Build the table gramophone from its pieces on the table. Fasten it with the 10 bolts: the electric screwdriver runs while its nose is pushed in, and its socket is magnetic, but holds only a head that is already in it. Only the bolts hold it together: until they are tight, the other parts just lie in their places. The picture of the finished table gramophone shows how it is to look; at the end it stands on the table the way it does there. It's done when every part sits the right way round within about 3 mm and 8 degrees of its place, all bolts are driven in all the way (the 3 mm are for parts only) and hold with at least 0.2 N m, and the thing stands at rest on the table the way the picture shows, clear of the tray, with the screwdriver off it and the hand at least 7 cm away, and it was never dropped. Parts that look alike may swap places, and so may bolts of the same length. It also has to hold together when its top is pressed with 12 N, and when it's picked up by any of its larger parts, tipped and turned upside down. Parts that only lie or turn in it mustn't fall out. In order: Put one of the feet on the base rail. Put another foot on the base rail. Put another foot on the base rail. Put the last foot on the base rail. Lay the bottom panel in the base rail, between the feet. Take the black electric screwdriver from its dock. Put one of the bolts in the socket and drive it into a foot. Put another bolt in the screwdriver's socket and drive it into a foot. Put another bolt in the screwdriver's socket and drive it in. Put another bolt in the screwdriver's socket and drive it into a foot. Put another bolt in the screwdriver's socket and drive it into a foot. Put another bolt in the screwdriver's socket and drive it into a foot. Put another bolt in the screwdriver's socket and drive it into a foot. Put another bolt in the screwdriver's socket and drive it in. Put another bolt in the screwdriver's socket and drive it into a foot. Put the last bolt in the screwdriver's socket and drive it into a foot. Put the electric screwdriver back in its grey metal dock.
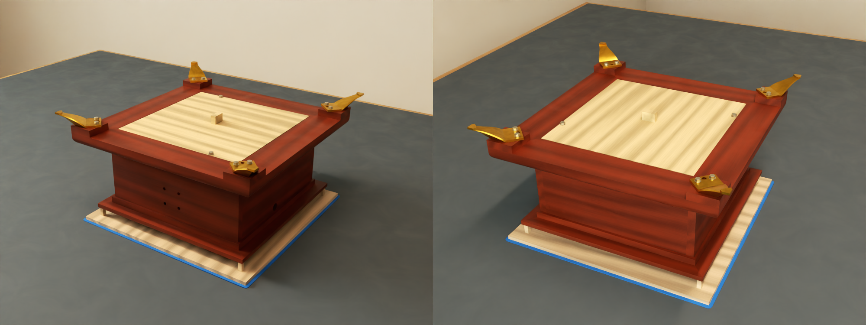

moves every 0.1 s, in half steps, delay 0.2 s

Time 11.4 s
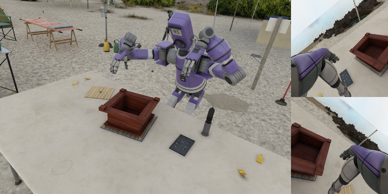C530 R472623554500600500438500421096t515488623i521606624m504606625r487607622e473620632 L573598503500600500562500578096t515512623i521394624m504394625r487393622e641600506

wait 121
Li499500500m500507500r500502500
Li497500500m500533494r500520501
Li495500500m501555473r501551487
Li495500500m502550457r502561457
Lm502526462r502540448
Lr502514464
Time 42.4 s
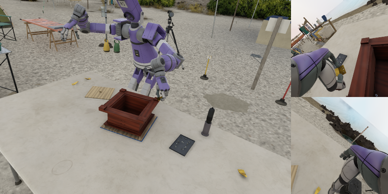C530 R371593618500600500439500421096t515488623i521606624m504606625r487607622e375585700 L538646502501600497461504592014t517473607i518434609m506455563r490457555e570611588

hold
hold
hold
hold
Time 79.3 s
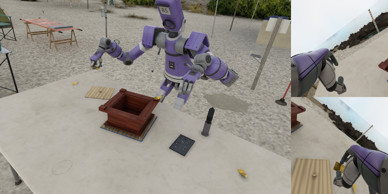C530 R421645603498600499438498422013t518528606i517567608m506545563r490543556e476641666 L560613454481594471552535578024t516480607i516426608m506457574r490460566e642609519

B502539500
B502539500
B503539500
B503538500
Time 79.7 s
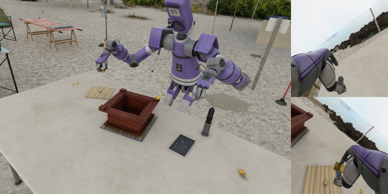C530 R432645592498600499438498422013t518528606i517567608m506545563r490543556e490641654 L572613444481594471552535578024t516480607i516426608m506457574r490460566e655609507

B503537500
B503537500
B503536500
B502535500
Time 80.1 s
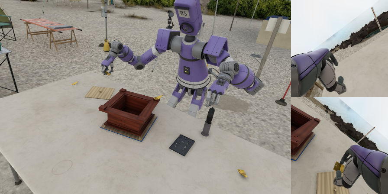C530 R446645579498600499438498422013t518528606i517567608m506545563r490543556e502641643 L586613431481594471552535578024t516480607i516426608m506457574r490460566e667609495

B502534500
B502532500
B502530500
B502529500
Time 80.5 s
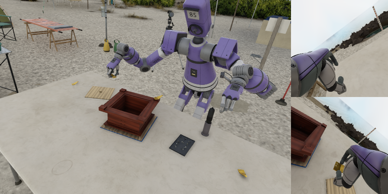C530 R458645569498600499438498422013t518528606i517567608m506545563r490543556e514641632 L597613421481594471552535578024t516480607i516426608m506457574r490460566e679609485

Rt500507497 B502529500
B502528500
B502526500
B502524500
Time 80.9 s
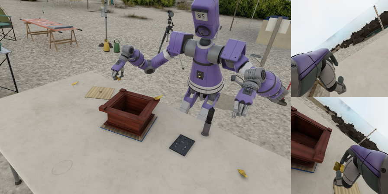C530 R468645561498600499438498422013t518528606i517567608m506545563r490543556e524641623 L607612412481594471552535578024t516480607i516426608m506457574r490460566e689609476

B502524500
B502522500
B501520500
B501517500
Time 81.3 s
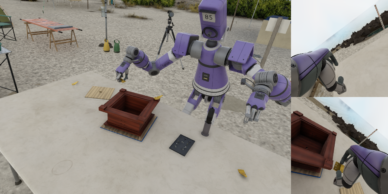C530 R475645554498600499438498422013t517528606i517567608m506545563r490543556e532641616 L614612406481594471552535578024t516480607i516426608m506457574r490460566e697609469

B501516500
B501514500
B501513500
B501511500
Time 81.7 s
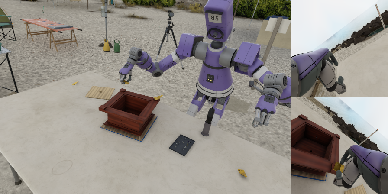C530 R481645548498600499438498422013t517528606i517567608m506545563r490543556e538641611 L621612400481594471552535578024t516480607i516426608m506457574r490460566e703609464

B501509500
B500507500
B500505500
B500503500
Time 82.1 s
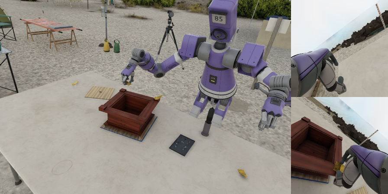C530 R486645544498600499438498422013t517528606i517567608m506545563r490543556e541641607 L625612396481594471552535578024t516480607i516426608m506457574r490460566e707609460

hold
hold
hold
hold
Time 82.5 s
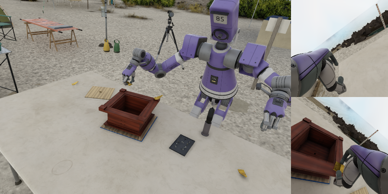C530 R487645543498600499438498422013t517528606i517567608m506545563r490543556e543641606 L626612395481594471552535578024t516480607i516426608m506457574r490460566e708609459

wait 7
Ri501494498
hold
R495500501500508500500
R486502501500520500500
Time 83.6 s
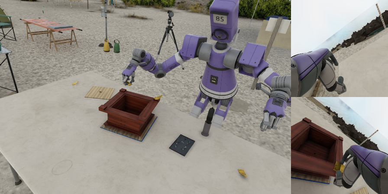C530 R487645543498600499438498422013t517528606i517567608m506545563r490543556e543641606 L626612395481594471552535578024t516480607i516426608m506457574r490460566e708609459

R476508502499534502500
R468512503499548502500
R466516503497552501500
R468522504497548501500
